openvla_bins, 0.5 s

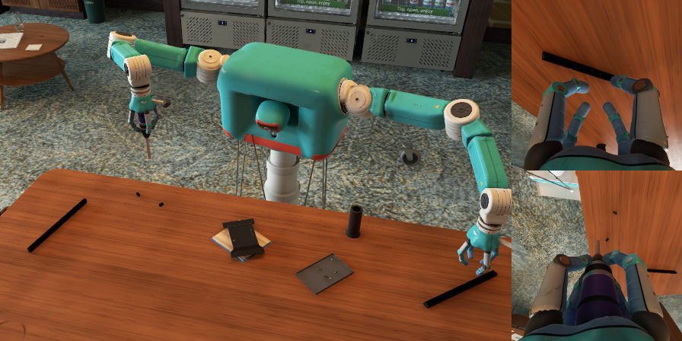R -360 -141 1724, 0 81 59, -90 25 -35, 27, tips 0 -18 123, 20 0 122, 0 23 122, -20 0 122. L 607 253 1452, -4 82 58, 4 58 -82, 45, tips 0 35 124, 23 0 122, 0 -23 122, -23 0 122. Base. Camera 1156, 1 -81 -58

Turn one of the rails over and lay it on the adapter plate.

128 128 128 128 128 128 25 128 128 128 128 128 128 128 128 128 128 128 128 76 144 104 129 181 160 45 128 128 129 138 128 134 128 118 134 117 128 135 128 128 128
